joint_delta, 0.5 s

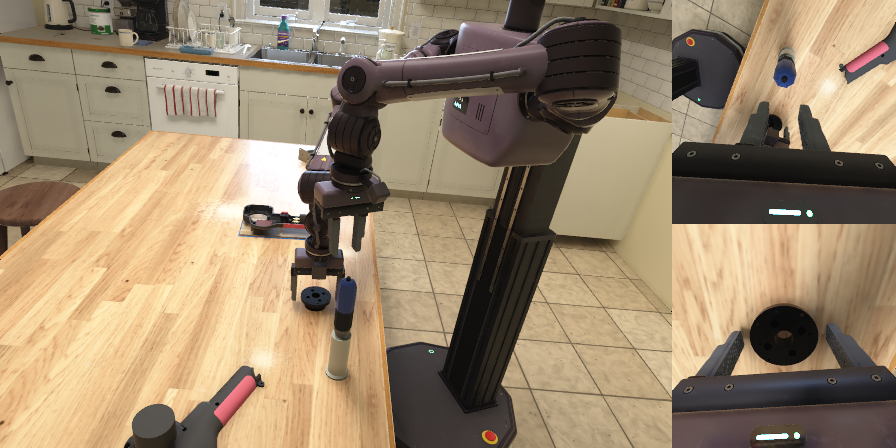R joints 68 -4 -106 53 -65 -9 72, 478 39 29, 0 0 -100, -97 25 0, 94. L joints 116 41 -122 98 -75 19 56, 500 233 292, -3 0 -100, 100 6 -3, 33. Torso joints 811. Base. Camera 780 888 725, -32 -81 -48, -94 32 9

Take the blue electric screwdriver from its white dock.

R500504501508502497502441 L501500500502500498502500 B500500500
